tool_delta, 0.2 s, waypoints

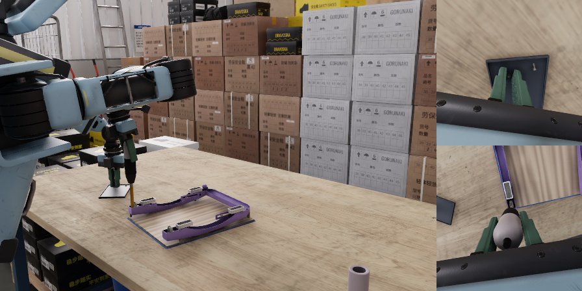R -278 308 1258, 17 98 12, 57 0 -82, 35. L -417 497 1577, 0 100 -1, 95 0 -30, 11. Base. Camera 514, 0 22 98, 100 2 0

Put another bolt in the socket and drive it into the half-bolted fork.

R500500500500500500465 L500500489500500500500 B500500500
